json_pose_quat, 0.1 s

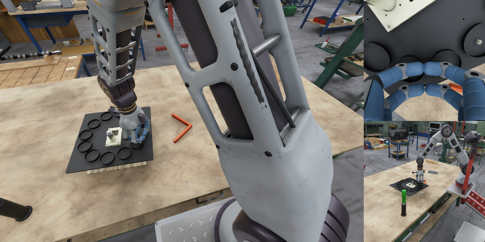R 694 230 109, -3 -6 -100, 82 -57 0, 0, tips 19 -7 130, 18 6 130, -18 8 131, -18 -8 131. Base. Head -16 48. Camera 290 168 614, 64 -18 -74, -27 -96 0
{"arm": {"position": [0.694, 0.230, 0.109], "rotation": [0.017, 0.884, 0.466, -0.029], "gripper": 0.000, "thumb": [0.019, -0.007, 0.130], "index": [0.018, 0.006, 0.130], "middle": [-0.018, 0.008, 0.131], "ring": [-0.018, -0.008, 0.131]}, "base": [0.000, 0.000, 0.000], "head": [-0.277, 0.838]}

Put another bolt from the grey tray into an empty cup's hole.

{"arm": {"position": [0.689, 0.258, 0.104], "rotation": [0.016, 0.900, 0.434, -0.029], "thumb": [0.019, -0.006, 0.129], "index": [0.018, 0.005, 0.129], "middle": [-0.018, 0.004, 0.128], "ring": [-0.018, -0.004, 0.128]}}
